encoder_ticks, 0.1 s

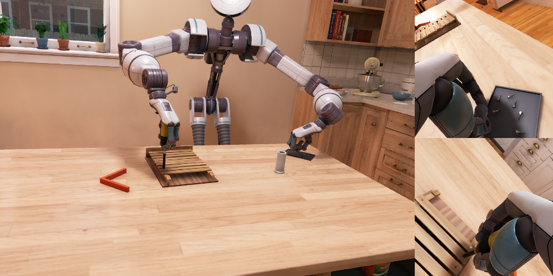R joints 93 55 -79 68 82 -52 -8, 860 -485 144, -10 -10 -99, 94 32 -12, 20, tips 22 38 153, 34 78 155, 9 80 154. L joints 73 43 -63 76 103 -78 -71, 683 225 32, -17 2 -98, 11 99 0, 0, tips 24 -51 133, 28 -65 136, 9 -54 87. Torso joints 491. Base. Camera 2050 -702 539, -91 30 -29, 29 96 8
3104,2671,1151,2820,2981,1455,1959,20,22,38,153,34,78,155,9,80,154,2883,2536,1326,2916,3216,1155,1237,0,24,-51,133,28,-65,136,9,-54,87,491,0,0,2048

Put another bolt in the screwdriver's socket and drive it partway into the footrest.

3101,2680,1152,2833,2978,1462,1963,5,24,62,145,32,69,152,8,66,148,2883,2536,1326,2917,3215,1156,1237,0,24,-51,132,28,-64,135,9,-55,87,491,0,0,2048
